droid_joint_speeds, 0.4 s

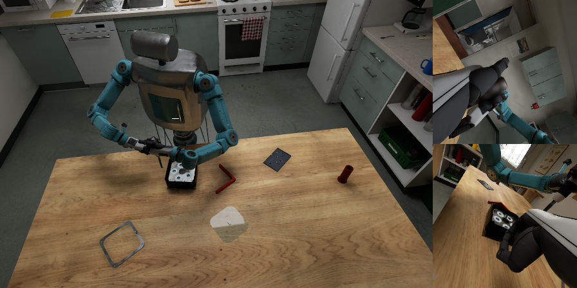R joints 55 29 -54 106 86 -67 -27, 413 -1 876, -16 23 -96, 7 97 23, 0, tips 18 41 106, 19 54 107, 6 45 63. L joints 43 33 -24 96 135 -65 37, 455 88 1097, -61 -72 32, -73 67 12, 0, tips 65 -96 78, 20 -30 72, 5 -30 63. Torso joints 252. Base. Camera 1100 645 1902, -63 -23 -75, -32 95 -3

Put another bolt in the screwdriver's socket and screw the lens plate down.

[-0.20, -0.07, 0.22, -0.18, 0.10, 0.36, 0.22, 1.00, 0.000, 0.000, 0.000, 0.000, 0.000, 0.000, 0.000, 0.000, 0.000, 0.00, 0.00, 0.00, 0.00, 0.00, 0.00, 0.00, 1.00, 0.000, 0.000, 0.000, 0.000, 0.000, 0.000, 0.000, 0.000, 0.000, 0.000, 0.000, 0.000, 0.000]
